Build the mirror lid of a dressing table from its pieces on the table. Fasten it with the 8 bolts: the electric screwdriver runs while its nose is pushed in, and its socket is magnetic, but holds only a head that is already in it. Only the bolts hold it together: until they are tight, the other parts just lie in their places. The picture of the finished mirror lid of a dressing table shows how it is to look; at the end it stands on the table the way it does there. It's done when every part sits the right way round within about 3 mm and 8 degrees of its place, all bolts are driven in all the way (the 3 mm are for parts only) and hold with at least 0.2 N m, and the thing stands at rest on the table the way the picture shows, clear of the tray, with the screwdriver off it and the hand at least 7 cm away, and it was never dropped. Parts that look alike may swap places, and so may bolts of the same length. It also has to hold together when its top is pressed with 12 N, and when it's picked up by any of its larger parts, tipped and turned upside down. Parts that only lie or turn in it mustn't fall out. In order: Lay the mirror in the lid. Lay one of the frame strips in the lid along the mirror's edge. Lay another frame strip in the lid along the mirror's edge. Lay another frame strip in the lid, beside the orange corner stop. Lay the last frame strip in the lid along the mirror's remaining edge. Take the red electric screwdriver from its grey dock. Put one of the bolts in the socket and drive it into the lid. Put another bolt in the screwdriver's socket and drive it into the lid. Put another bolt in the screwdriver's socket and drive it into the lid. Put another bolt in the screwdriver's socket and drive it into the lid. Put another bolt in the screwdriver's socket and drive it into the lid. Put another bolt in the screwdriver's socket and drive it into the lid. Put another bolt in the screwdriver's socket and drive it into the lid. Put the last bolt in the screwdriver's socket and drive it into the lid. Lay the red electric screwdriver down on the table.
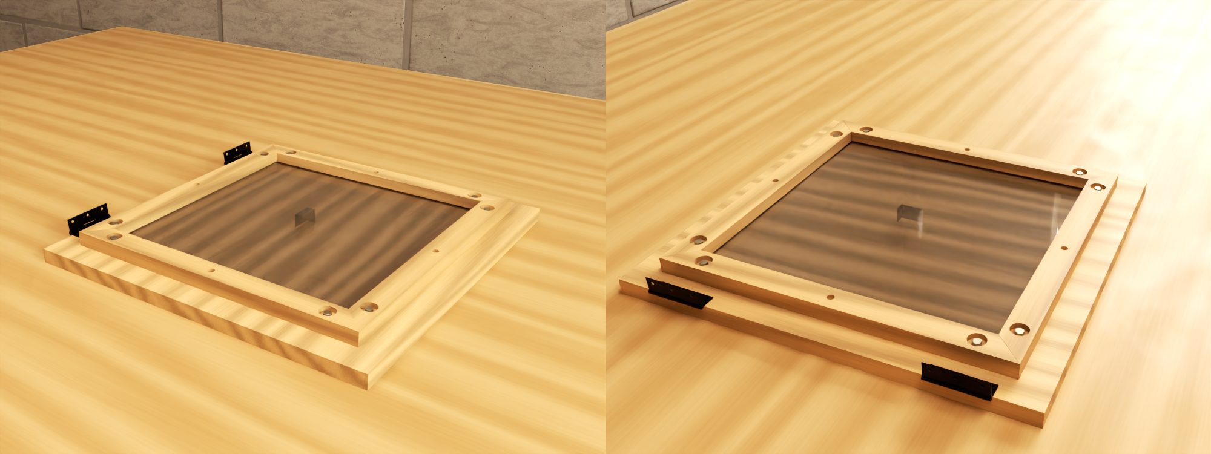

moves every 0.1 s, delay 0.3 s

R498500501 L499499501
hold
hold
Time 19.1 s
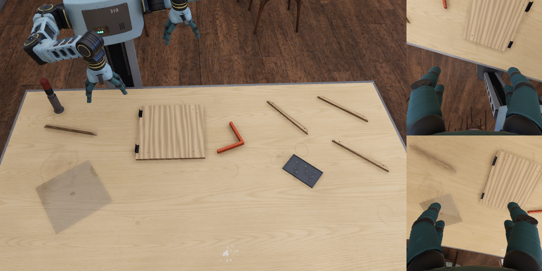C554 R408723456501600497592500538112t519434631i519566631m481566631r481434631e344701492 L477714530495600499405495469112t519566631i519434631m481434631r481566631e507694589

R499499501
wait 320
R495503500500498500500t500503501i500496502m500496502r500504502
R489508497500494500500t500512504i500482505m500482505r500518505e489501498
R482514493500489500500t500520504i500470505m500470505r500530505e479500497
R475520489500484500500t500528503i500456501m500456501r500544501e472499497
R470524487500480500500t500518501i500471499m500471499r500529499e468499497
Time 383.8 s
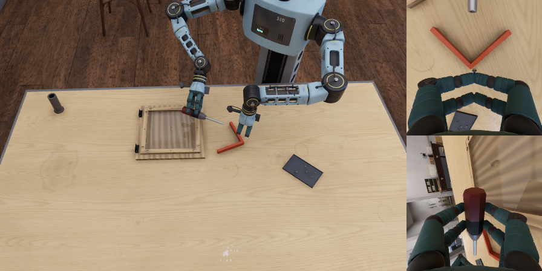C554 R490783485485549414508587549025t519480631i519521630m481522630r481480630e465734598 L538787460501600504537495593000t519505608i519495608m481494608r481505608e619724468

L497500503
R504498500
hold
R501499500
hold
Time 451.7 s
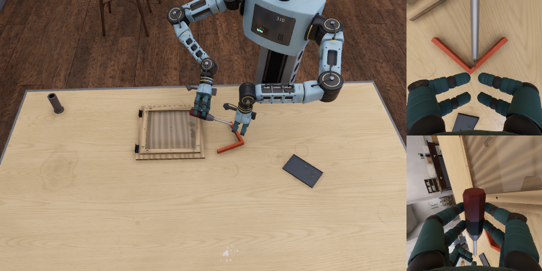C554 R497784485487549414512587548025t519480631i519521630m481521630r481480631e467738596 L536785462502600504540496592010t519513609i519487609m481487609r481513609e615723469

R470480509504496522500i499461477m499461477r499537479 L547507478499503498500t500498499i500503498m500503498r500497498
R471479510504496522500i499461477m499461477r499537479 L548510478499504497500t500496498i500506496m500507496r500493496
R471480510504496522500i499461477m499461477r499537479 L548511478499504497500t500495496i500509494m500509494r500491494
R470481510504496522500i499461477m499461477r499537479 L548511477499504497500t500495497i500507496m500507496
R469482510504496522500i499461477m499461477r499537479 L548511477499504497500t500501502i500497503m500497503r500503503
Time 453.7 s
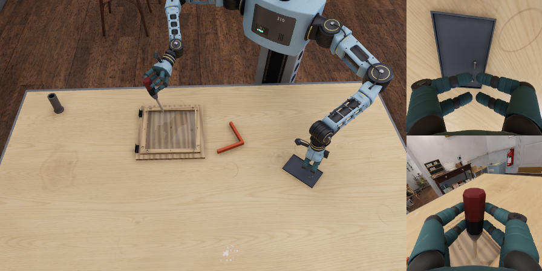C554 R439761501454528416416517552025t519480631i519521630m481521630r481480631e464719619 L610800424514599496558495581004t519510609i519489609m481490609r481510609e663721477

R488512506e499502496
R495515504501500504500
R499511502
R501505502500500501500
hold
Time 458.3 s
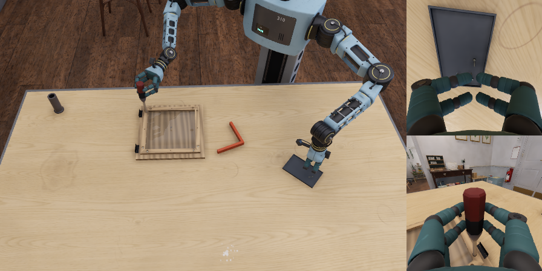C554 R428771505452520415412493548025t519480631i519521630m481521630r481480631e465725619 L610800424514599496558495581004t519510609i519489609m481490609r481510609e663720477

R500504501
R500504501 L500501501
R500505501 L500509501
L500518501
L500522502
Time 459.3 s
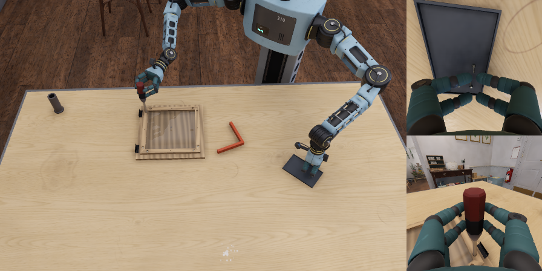C554 R428771505452520415412493548025t519480631i519521630m481521630r481480631e465725618 L611807424514599496558495581004t519510609i519489609m481490609r481510609e661723476

R500504501 L499505501
R500505501
L500503500500501499500t500501501
Lm500498502
hold
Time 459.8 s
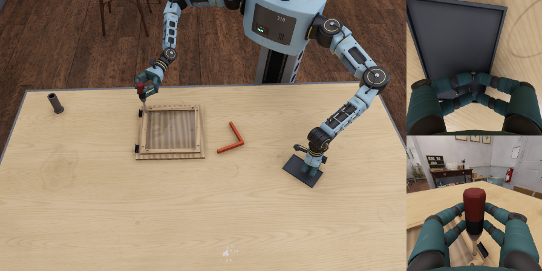C554 R428771505452520415412493548025t519480631i519521630m481521630r481480631e465725618 L610811425514599496558495581004t519510609i519490609m481491608r481510609e660724476

Li500499501m500498503
hold
Lt500502502i500499502m500497503
R500505500
Lm500497504
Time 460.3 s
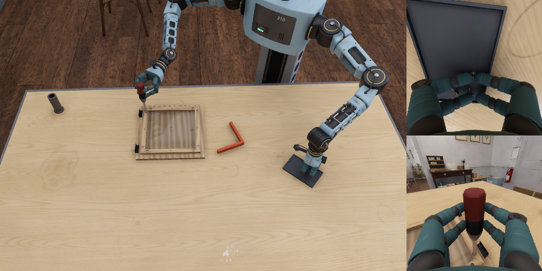C554 R428772505452520415412494548025t519480631i519521630m481521630r481480631e465726618 L610811425514599495559495581004t519510608i519490608m481491608r481510609e660724476

Lm500497504
Lt500497501i500504501m500502502r500495500
Lt500496500m500504501
Lt500495500i500505500m500504501r500495500
L499502502501499501500t500499500i500501500m500501500r500499499
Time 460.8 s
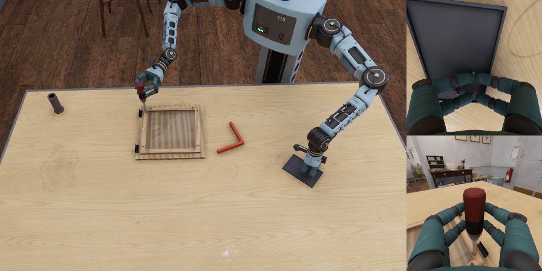C554 R428772505452520415413494548025t519480631i519521630m481521630r481480631e465726618 L610811424514599495559495581004t519510609i519490609m481490608r481510609e660724476

L496501504502500502500t500499499i500503498m500503497r500496496
R500504501 L494501505502500503500m500503497r500496496
L494501505502500504500t500498500i500503499m500504498r500495497
Rt500525489 L494500505502500504500
Rm500460477r500536480 L493500505503500504500
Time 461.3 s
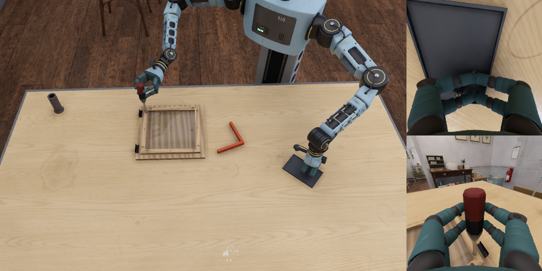C554 R428772505452520415412493548025t519480631i519521630m481521630r481480631e465726618 L610811425513599497558495581000t519506608i519495608m481494609r481507609e660724476

R500505501 L493501506503500503500t500499499m500503498
Rr500536479 L492501506503500503500t500498499i500503498m500504498
L493501506502500503500i500504498r500495497
L493501506502500504500i500503498
Ri500460476 L495501504502500503500t500499499i500501499m500501499r500498499
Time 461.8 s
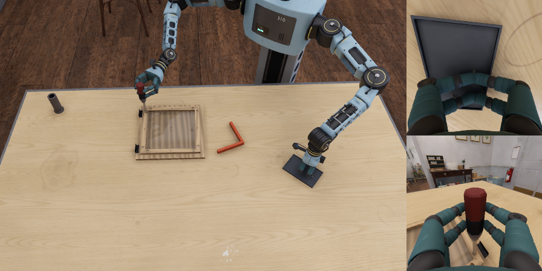C554 R428772505452520415412493548025t519481630i519522631m481522631r481480630e465726618 L607811427507600500559495581000t519505608i519495608m481494608r481506609e661724476

Lt500501500i500499500m500499500r500501500
Lt500503500i500497500m500497500r500503500
Lt500504500i500496500m500497500r500504500
hold
Lm500498500
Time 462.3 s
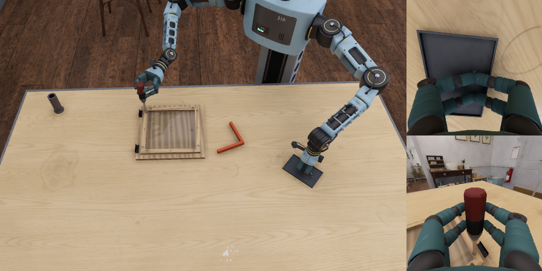C554 R428772505452520415413493548025t519481630i519522631m481522631r481480630e465726618 L605811429503600503559495581000t519505608i519495608m481493609r481506609e661725476

Lr500503501
hold
L499501500
L499502500t500496501i500504501m500504501r500497501
Lr500496501
Lt500496501i500504501m500504501r500496501
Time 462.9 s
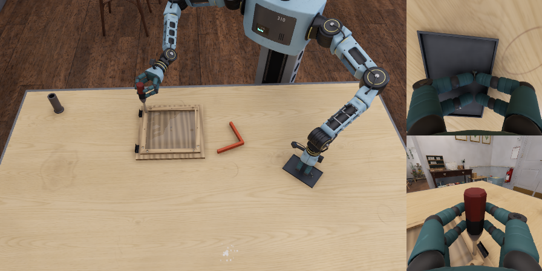C554 R428772505452520415413493548025t519481630i519522631m481522631r481480630e465726618 L604811429503600504559495581002t519509608i519491608m481490608r481510608e661725476

Rm500460476 L500503500t500501500i500501500m500501500r500499500
Lt500499499i500503498m500503498r500497498
hold
Lt500498499m500503498r500497498
hold
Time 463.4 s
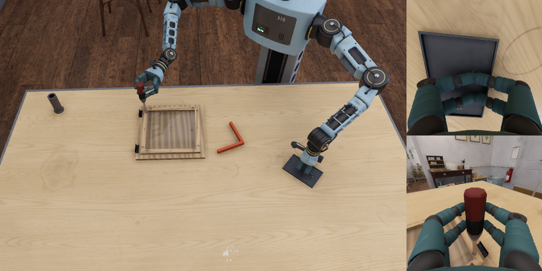C554 R428772505452520415413493548025t519481630i519522631m481522631r481480630e465726618 L604811429503600503559496581000t518506609i519494609m481494609r481507609e660725476

hold
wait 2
L500501501
L500500501
Rr500536480 L500498501
L500497500
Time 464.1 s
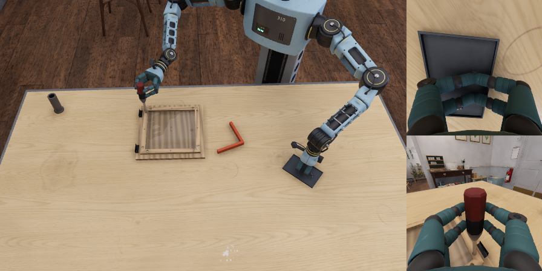C554 R428772505452520415413493548025t519480631i519522631m481522631r481480630e465726618 L604811429503600504559496581000t518505607i519495607m481494608r481507608e660725476

L500495500m500503498
L500494500t500498499i500503498m500504498r500496498
L499492501i500504498
L499491501t500497498i500504497m500505497r500495497
L500490501i500505497m500506496r500494496
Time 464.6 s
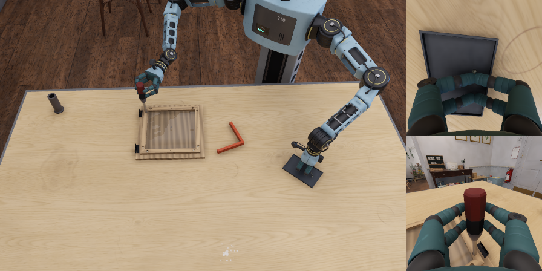C554 R428772505452520415413493548025t519480631i519522631m481522631r481480630e465726618 L605810429503600504559495581000t518505608i519495608m481494608r481507608e661725476

L500491500t500496498i500506496
L500493500t500496497m500507495r500493495
Lt500495497i500507495
hold
Lr500493495
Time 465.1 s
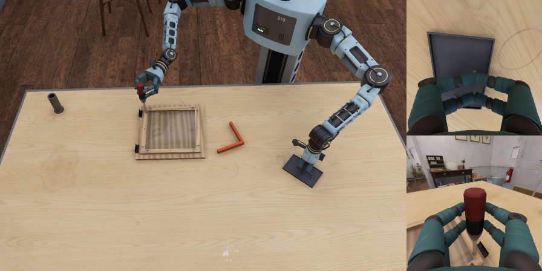C554 R428772505452520415413493548025t519480631i519522631m481522631r481480630e465726618 L605807429503600503559496581000t519505608i519496608m481495608r481506608e662723477

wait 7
Rt499524490
hold
hold
hold
hold
R500503501 L499497501
